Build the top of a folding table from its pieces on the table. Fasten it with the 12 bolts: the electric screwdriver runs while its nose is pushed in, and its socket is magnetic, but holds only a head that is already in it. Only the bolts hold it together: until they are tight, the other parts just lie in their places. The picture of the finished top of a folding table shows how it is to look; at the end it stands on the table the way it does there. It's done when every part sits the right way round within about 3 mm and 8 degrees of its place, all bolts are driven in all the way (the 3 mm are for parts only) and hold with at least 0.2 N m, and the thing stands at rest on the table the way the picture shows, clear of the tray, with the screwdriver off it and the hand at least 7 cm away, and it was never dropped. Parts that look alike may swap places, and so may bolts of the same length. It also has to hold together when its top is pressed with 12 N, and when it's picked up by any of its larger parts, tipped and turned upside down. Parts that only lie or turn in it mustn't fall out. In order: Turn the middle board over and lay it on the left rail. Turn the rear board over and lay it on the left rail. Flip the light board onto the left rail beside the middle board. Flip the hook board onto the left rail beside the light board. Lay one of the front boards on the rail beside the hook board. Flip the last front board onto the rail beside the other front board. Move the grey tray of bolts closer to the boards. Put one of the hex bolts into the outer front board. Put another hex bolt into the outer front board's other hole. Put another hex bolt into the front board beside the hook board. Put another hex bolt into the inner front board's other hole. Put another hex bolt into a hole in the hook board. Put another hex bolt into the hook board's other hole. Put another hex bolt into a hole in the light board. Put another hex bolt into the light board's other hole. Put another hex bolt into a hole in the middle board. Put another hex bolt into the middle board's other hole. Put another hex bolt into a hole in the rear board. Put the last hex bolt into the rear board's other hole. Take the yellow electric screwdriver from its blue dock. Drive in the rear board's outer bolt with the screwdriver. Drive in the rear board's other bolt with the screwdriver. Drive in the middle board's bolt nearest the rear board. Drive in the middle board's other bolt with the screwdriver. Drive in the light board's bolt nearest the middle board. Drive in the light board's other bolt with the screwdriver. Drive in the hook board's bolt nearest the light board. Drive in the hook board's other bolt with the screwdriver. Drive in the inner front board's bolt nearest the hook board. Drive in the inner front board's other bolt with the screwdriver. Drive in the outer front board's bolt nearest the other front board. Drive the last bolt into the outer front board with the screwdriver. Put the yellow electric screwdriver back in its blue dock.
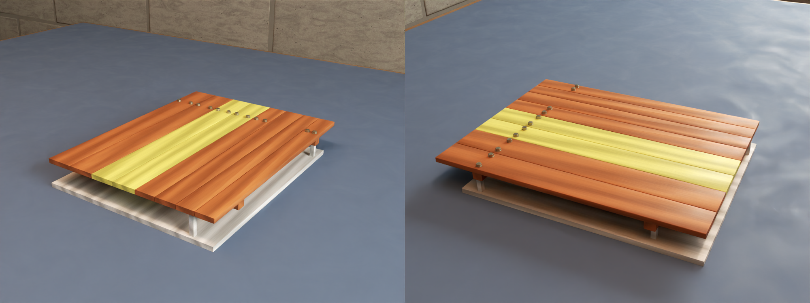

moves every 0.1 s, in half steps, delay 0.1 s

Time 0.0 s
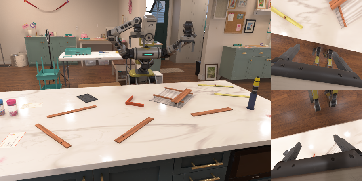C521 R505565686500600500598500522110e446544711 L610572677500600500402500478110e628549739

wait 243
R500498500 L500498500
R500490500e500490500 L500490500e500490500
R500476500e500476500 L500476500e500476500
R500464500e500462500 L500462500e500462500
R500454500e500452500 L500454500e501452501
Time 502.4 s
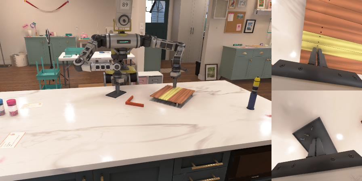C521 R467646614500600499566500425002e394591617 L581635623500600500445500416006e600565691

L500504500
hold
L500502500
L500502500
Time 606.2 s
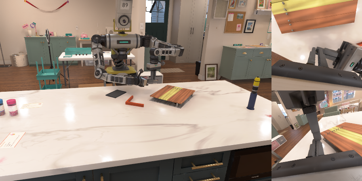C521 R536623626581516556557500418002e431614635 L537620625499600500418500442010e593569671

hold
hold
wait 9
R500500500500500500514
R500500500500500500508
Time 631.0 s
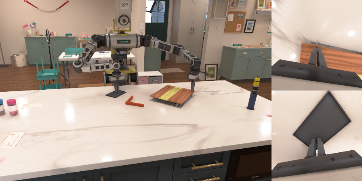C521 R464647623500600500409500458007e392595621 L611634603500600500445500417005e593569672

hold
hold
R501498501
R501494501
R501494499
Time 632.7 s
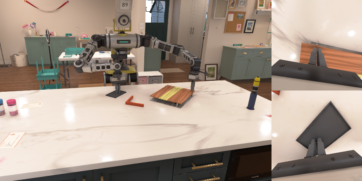C521 R467646619501600500409501458008e394595620 L611634603500600500445500417005e593569672

R492500518
R495502510
R499504501
hold
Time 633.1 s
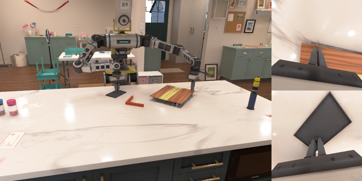C521 R465647622501600500409500458008e393595621 L611634603500600500445500417005e593569672

R501504499500500500503
R501504499500500500503
R501504499501500501491
hold
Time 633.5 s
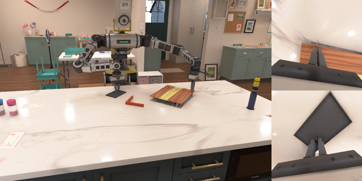C521 R465647622501600500409501458011e393595621 L611634603500600500445499417005e593569672

R503504500500500500500
hold
hold
hold
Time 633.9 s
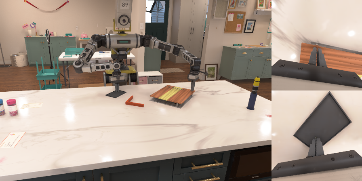C521 R465647622500600500409500458002e393595621 L611634603500600500445500417005e593569672

hold
hold
hold
hold
hold
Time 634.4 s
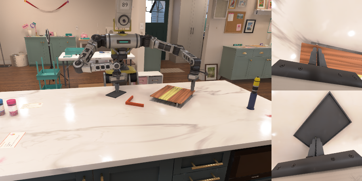C521 R465647622500600500409500458002e393595621 L611634603500600500445500417005e593569672

hold
hold
hold
L501504501
L500502503
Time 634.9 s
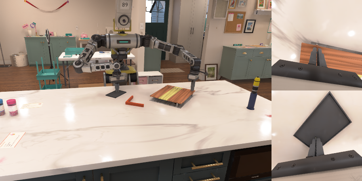C521 R465647622500600500409500458002e393595621 L611634603500600500445500417005e593569672

hold
hold
L500504500
hold
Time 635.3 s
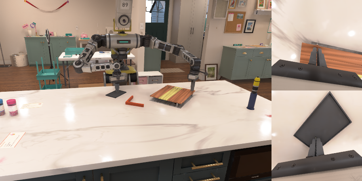C521 R465647622500600500409500458002e393595621 L611634603500600500445500417005e593569673

L500504500
hold
hold
hold
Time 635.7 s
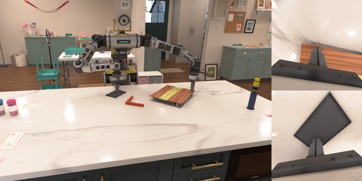C521 R465647622500600500409500458002e393595621 L611635603500600500445500417005e593569673

hold
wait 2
R500498500
R500488500
R499468499 L499502501
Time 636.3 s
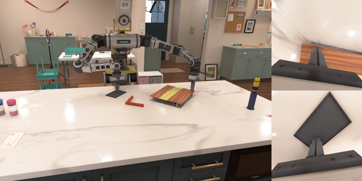C521 R465646622500600500409500458002e393595621 L611635603500600500445500417005e593570673

R500446500
R504434499501498499500 L499504501500498500515
R511432501503494497500e511472477 L499504501500498500510
R525446501506482489500e507460472 L500504500
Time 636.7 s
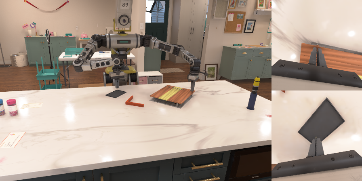C521 R465636622501600500410501457002e393592618 L611635603500600500445500416006e593570673

R545466502514466477500
R564482502517454466500
R581490503518444454500
R588496505514440447500 L500498500
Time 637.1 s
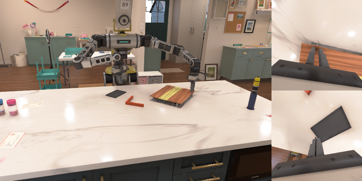C521 R474628623515598511423519439002e395587615 L611636603500600500445500416015e593570673

R589496503510442442500 L500494500
R589494501505444439500 L496484501500502500500
R588494499501448435500 L490470504
R586494500497452433500 L471464507500504500500
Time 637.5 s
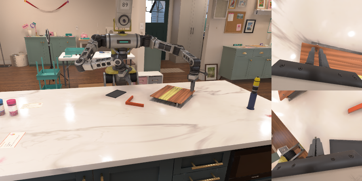C521 R496626623547581534477548416002e400594617 L610633604500600500445500417015e594568674

R585494502491456430500 L445466514500508500500
R585492502488460427500 L424472520500512500500
R584490500487464426500 L412476522501514501500
R581490500484470425500 L407478525501514501500
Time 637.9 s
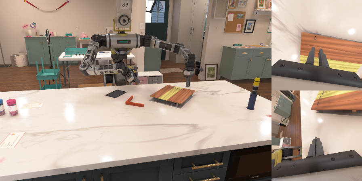C521 R512624623567557547524544413002e407601621 L600627606501600499440500420015e596567679

R578492500481476425500 L402478526501514501500
R572496505482484435500 L401478527501514501500
R564498512486490451500 L399476526501514501500e501490499
R549502515489496470500 L399478526501516501500
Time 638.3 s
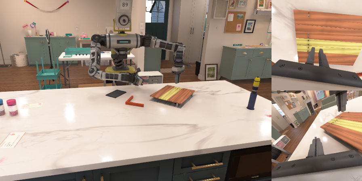C521 R530623624580521556556508418002e426610630 L577621613500600499431500427015e597565682

R532504514 L398478524500516500500
R516504509499500496500 L397480523500514500500
L398478521501514501500
L405480520501514501500
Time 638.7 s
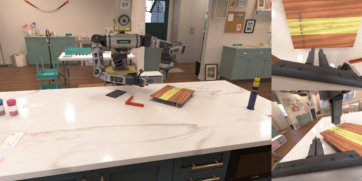C521 R536623626581515557557500418002e430611632 L558617617501600499425500434015e596565678

L415486519501512501500
L435496518501510501500
L463506512
L484508506500502500500
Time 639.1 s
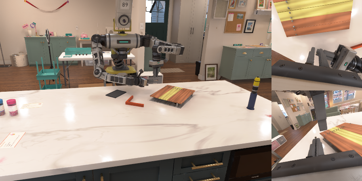C521 R536623626581515557557500418002e430611632 L540614622500600500419500441015e593567670

L494504503
hold
hold
hold
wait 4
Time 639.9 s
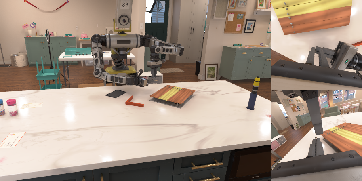C521 R536623626581515557557500418002e430611632 L538615623500600500418500442015e592567669

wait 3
L500504503
L497510505
L497518508
L497522508
L497520505
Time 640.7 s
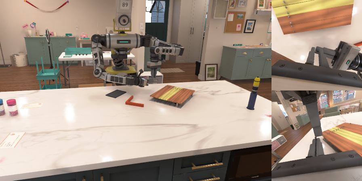C521 R536623626581515557557500418002e430611632 L537617624500600500418500442015e592569670

L498514504
L499508501
hold
hold
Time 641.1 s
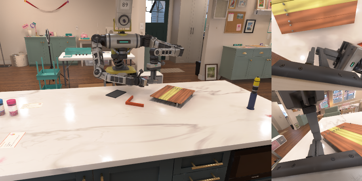C521 R536623626581515557557500418002e430611632 L537620624500600500418500442015e592569671

L500502500500500500495
hold
hold
R501498501
L500500500500500500491
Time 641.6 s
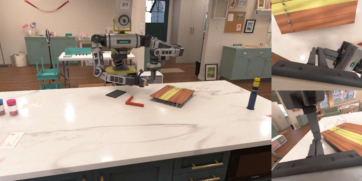C521 R536623626581515557557500418002e430611632 L537620624500600500418500442009e592570671

hold
hold
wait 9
R500500500500500500515
R500500500500500500508
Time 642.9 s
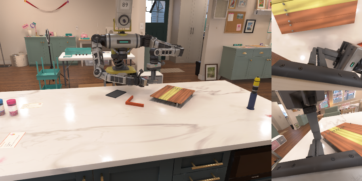C521 R536623626581515557557500418002e430611632 L537620624500600500418500442006e592569671

hold
hold
R497498500
R490498495 L501492499
